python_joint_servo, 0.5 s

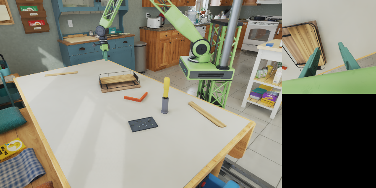R joints 8 43 106 0 31 -32, 833 -107 172, 0 -1 -100, 43 -90 1, 56. Torso joints 688. Base. Camera 480 1350 600, 2 -88 -47, -100 -3 -1
arm.servo_j([0.137, 0.746, 1.850, 0.000, 0.544, -0.565])
arm.gripper.move(0.056)
torso.move(0.688)
base.move(0.000, 0.000, 0.000)

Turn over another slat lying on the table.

arm.servo_j([0.137, 0.746, 1.850, 0.002, 0.544, -0.566])
base.move(0.105, -0.119, 0.057)
